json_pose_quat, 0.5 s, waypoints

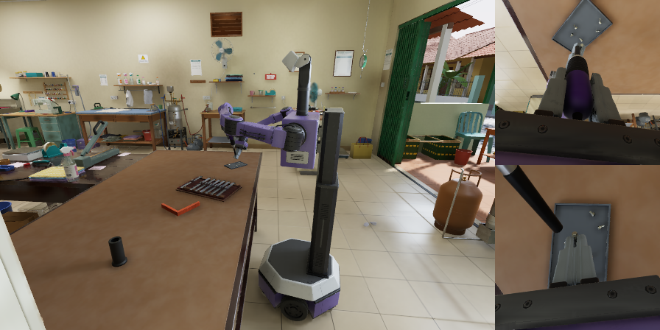R 524 -253 64, 20 56 -81, 93 -36 -2, 2. L 520 -161 230, 0 -43 -90, 100 -6 3, 30. Base. Camera -64 1325 581, 29 -90 -33, -95 -30 0
{"right": {"position": [0.524, -0.253, 0.064], "rotation": [0.183, -0.784, -0.537, -0.252], "gripper": 0.002}, "left": {"position": [0.520, -0.161, 0.230], "rotation": [0.160, 0.713, 0.666, -0.149], "gripper": 0.030}, "base": [0.000, 0.000, 0.000]}

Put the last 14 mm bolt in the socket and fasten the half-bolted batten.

{"right": {"position": [0.526, -0.245, 0.067], "rotation": [0.276, -0.654, -0.646, -0.281], "gripper": 0.000}, "left": {"position": [0.519, -0.161, 0.231], "rotation": [0.160, 0.713, 0.666, -0.150], "gripper": 0.000}, "base": [0.000, 0.000, 0.001]}
